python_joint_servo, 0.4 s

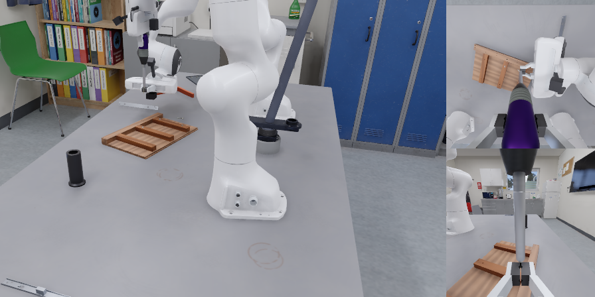R joints -14 32 23 136 94 80 13, 480 -83 143, 1 100 5, 100 -1 0, 2. L joints 28 11 19 107 -4 64 49, 478 -75 323, -1 1 -100, 0 -100 -1, 35. Camera -71 1325 632, 15 -89 -44, -98 -19 5
right.servo_j([-0.243, 0.557, 0.402, 2.370, 1.637, 1.392, 0.233])
right.gripper.move(0.002)
left.servo_j([0.496, 0.186, 0.332, 1.861, -0.074, 1.116, 0.858])
left.gripper.move(0.035)

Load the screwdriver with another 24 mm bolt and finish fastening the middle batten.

right.servo_j([-0.210, 0.466, 0.403, 2.403, 1.648, 1.280, 0.285])
right.gripper.move(0.003)
left.servo_j([0.491, 0.182, 0.332, 1.873, -0.062, 1.104, 0.846])
left.gripper.move(0.000)
